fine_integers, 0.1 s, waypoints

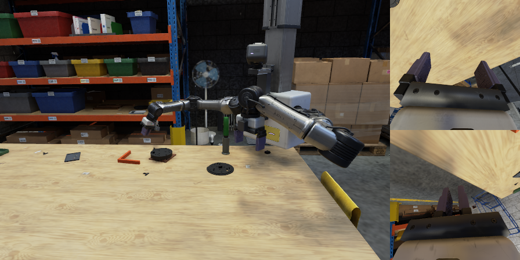R 499 -614 84, 34 -31 -89, 93 24 28, 16. L 448 226 250, 0 0 -100, 0 100 0, 94. Base. Camera 1110 814 583, -55 -78 -31, -81 58 -3
49950,-61350,8420,16887,20543,-333,1598,44829,22576,25023,18,-31415,11,9400,0,0,0

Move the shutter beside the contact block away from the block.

49853,-57616,10327,19921,20416,-482,1598,44804,22561,25078,14,-31411,30,9400,30,38,5
